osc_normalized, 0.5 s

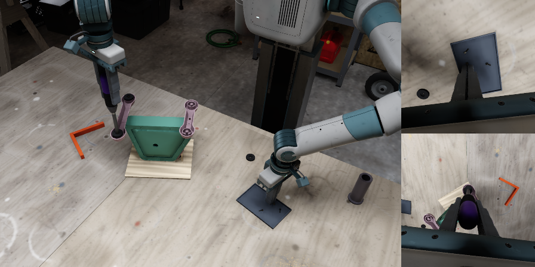R 727 -221 344, 1 -1 -100, -16 -99 0, 33. L 567 234 17, -3 -5 -100, 95 -32 -1, 2. Base. Camera 1266 409 976, -61 -38 -70, -53 85 0

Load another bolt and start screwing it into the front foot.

[-0.113, 0.204, 0.018, -0.341, -0.205, 0.000, 0.64, 0.000, 0.000, 0.000, 0.000, 0.000, 0.000, 1.00, 0.000, 0.000, 0.000]
